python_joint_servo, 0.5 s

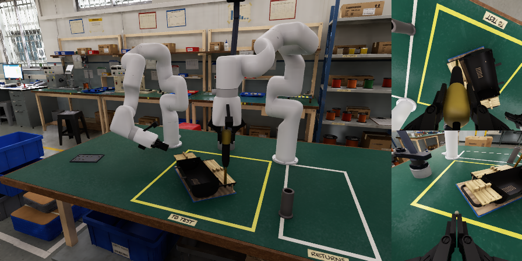R joints -9 10 -13 150 46 80 -165, 289 -253 84, -28 86 -43, 95 31 0, 2. L joints 17 -2 9 117 0 65 -134, 475 126 241, 0 0 -100, 34 -94 0, 35. Camera 1280 342 530, -88 -37 -30, -38 92 -2
right.servo_j([-0.166, 0.166, -0.228, 2.620, 0.799, 1.399, -2.887])
right.gripper.move(0.002)
left.servo_j([0.292, -0.030, 0.164, 2.036, 0.002, 1.139, -2.335])
left.gripper.move(0.035)

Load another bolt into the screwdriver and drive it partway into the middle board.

right.servo_j([-0.152, 0.153, -0.214, 2.639, 0.819, 1.392, -2.882])
right.gripper.move(0.000)
left.servo_j([0.292, -0.030, 0.164, 2.050, 0.003, 1.124, -2.336])
left.gripper.move(0.000)
